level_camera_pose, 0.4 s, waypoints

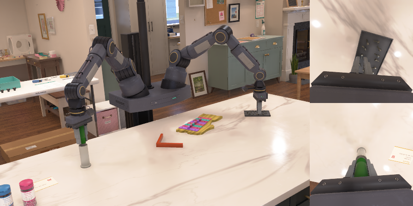R -358 548 1372, 0 100 1, -58 1 -82, 29. L 576 648 1901, 0 100 0, 3 0 100, 11. Base. Camera 1434, -2 28 96, 100 7 0
R411637593500600501442501418029 L644662725500600500503500600011 B500500500

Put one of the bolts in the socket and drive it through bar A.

R411637593500600501442501418000 L644665726
